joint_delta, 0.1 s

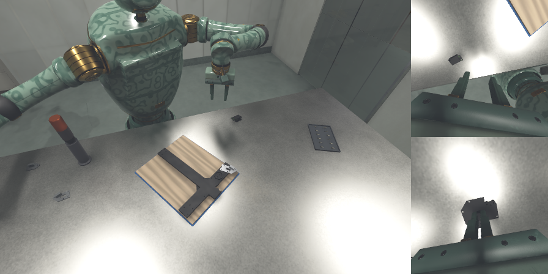R joints 150 120 -114 85 104 -122 59, 257 -727 21, -2 -13 -99, -77 -63 9, 7. L joints 106 38 -78 123 138 -124 79, 440 129 122, 0 0 -100, -77 -64 0, 44. Torso joints 165. Base. Camera 923 -396 643, -50 46 -73, 68 73 0

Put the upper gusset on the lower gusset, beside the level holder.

R495497506500507495505493
